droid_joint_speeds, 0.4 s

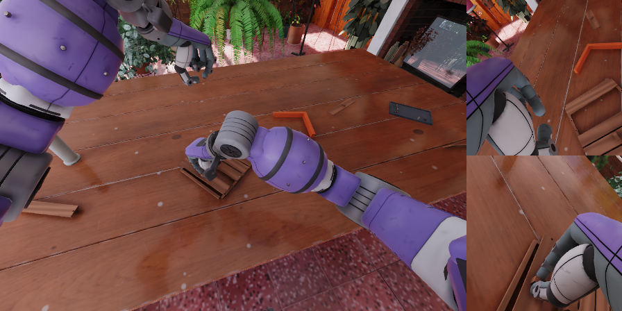R joints 66 29 -48 115 34 -78 21, 494 -26 46, 2 0 -100, 80 60 2, 0, tips 16 37 124, 16 56 125, 7 44 66, -10 42 58. L joints 104 10 -47 80 62 -84 1, 597 -67 257, 4 -5 -100, -58 81 -7, 4, tips 17 -33 106, 18 -61 108, 6 -43 74, -10 -40 66. Torso joints 363. Base. Head -17 50. Camera 180 -22 478, 62 -18 -77, -29 -96 0

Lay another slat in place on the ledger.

[-0.06, 0.02, -0.01, -0.03, -0.04, 0.11, -0.03, 1.00, 0.000, 0.000, 0.000, 0.000, 0.000, 0.000, 0.000, 0.000, 0.000, 0.000, 0.000, 0.000, 0.00, 0.00, 0.00, 0.00, 0.00, 0.00, 0.00, 0.96, 0.000, 0.000, 0.000, 0.000, 0.000, 0.000, 0.000, 0.000, 0.000, 0.000, 0.000, 0.000, 0.000, 0.000, 0.000, 0.000, 0.00, 0.00]
